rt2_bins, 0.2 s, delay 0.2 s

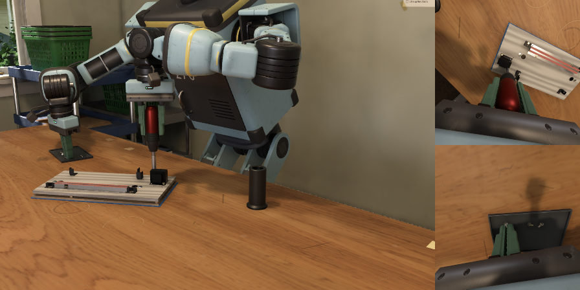R 455 -201 16, -8 1 -100, -6 -100 0, 2. L 431 184 149, 0 0 -100, 70 -71 0, 33. Base. Camera 1118 1070 409, -69 -67 -26, -69 72 0

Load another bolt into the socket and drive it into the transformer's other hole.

0 130 136 135 150 123 154 248 128 128 126 128 128 128 203 128 128 128
